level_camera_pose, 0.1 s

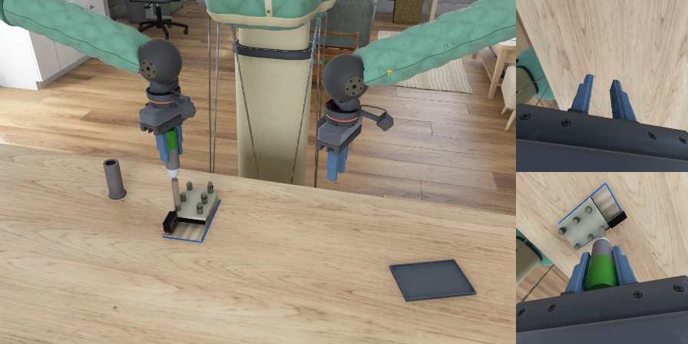R -194 527 869, 0 100 -1, -56 0 -83, 31. L 164 535 808, 0 100 0, -56 0 -83, 26. Base. Camera 721, 0 55 83, 100 0 0
R452632467500600499444500417031 L541634452500600500444500417026 B500500500

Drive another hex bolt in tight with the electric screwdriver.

R451632467500600500444500417000
